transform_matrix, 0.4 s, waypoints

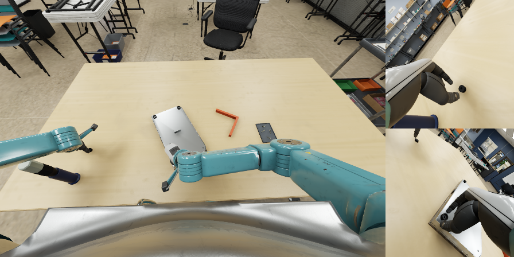R 325 71 814, 1 1 -100, 86 51 2, 13, tips 15 27 124, 16 67 126, 6 43 74. L 389 494 797, 1 2 -100, -34 -94 -2, 14, tips 15 -27 124, 15 -68 125, 6 -44 74. Base. Head -1 58. Camera 130 -2 1369, 53 -1 -85, -2 -100 0
right matrix: -0.510 0.860 0.014 0.325 0.860 0.510 0.009 0.071 0.001 0.017 -1.000 0.814; gripper: 0.013; thumb: 0.015 0.027 0.124; index: 0.016 0.067 0.126; middle: 0.006 0.043 0.074
left matrix: 0.942 -0.337 0.008 0.389 -0.337 -0.941 0.023 0.494 0.000 -0.024 -1.000 0.797; gripper: 0.014; thumb: 0.015 -0.027 0.124; index: 0.015 -0.068 0.125; middle: 0.006 -0.044 0.074
base: 0.000 0.000 0.000
head: -0.022 1.007

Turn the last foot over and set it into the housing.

right matrix: -0.513 0.858 0.013 0.325 0.859 0.513 0.016 0.071 0.007 0.020 -1.000 0.814
left matrix: 0.942 -0.337 0.008 0.398 -0.337 -0.941 0.023 0.489 0.000 -0.024 -1.000 0.785; gripper: 0.013; index: 0.016 -0.066 0.125; middle: 0.006 -0.043 0.074
